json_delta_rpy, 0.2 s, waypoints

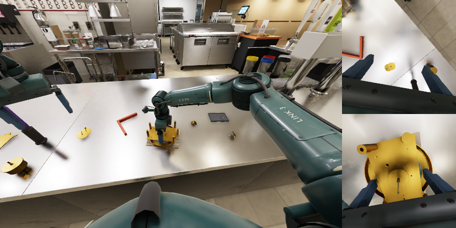R 511 -29 36, 0 0 -100, 97 -25 0, 104. L 440 341 263, 0 0 -100, -50 87 0, 110. Base. Head -8 41. Camera 113 -12 505, 75 -11 -65, -15 -99 0

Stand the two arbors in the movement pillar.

{"right": {"position": {"x": 0.0, "y": 0.0, "z": 4.0}, "rotation": {"roll": -0.1, "pitch": 0.0, "yaw": -0.2}}, "left": {"position": {"x": 0.8, "y": 0.2, "z": -0.8}, "rotation": {"roll": 0.2, "pitch": 0.1, "yaw": -0.6}}, "base": {"forward": -0.3, "left": -0.2, "turn_left": 0.0}}
